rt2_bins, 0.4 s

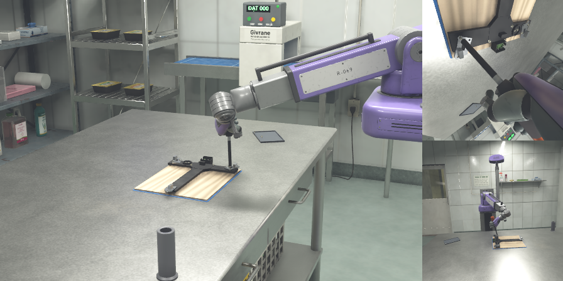R 560 17 138, -38 -89 -26, 83 -21 -52, 0, tips 36 65 102, 19 31 74, 6 29 74, -8 26 70, -20 27 70. Base. Camera -70 1789 652, 37 -89 -28, -92 -38 -1

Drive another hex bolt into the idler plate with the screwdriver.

0 124 133 130 114 120 128 255 128 128 128 128 128 128 128 128 128 128 128 128 128 128 128 128 128 128
